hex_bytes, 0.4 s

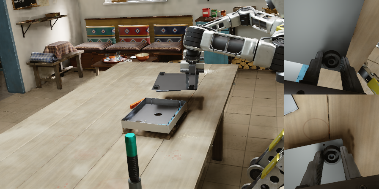R 249 501 1675, -3 100 0, 98 3 -18, 31. L 206 501 1439, -4 100 1, 98 4 -18, 32. Base. Camera 647, -3 34 94, 100 7 0

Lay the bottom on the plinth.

7B17B58017FC8057DAFFF7B67E18008038007D8CE9800800800
